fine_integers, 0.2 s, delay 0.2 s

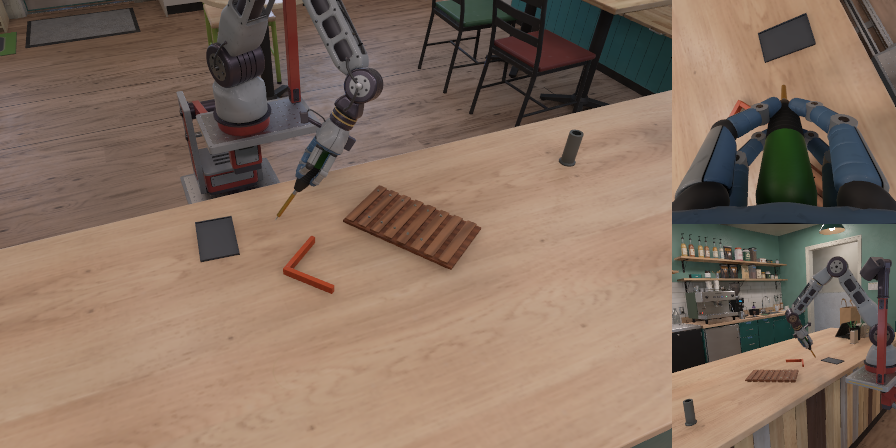R 761 45 169, -2 -55 -83, -93 32 -19, 7, tips 20 -10 145, 18 13 146, -18 12 145, -18 -12 145. Base. Camera 1757 -284 928, -70 28 -66, 38 93 0
76133,4533,16928,15206,-22554,6688,708,2046,-995,14468,1842,1313,14579,-1842,1244,14492,-1842,-1152,14536,0,0,0

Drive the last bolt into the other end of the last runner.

77075,11821,19390,13507,-27542,2587,0,1749,188,13964,1942,-934,13483,-1742,-757,13492,-1742,890,13506,-2,0,0
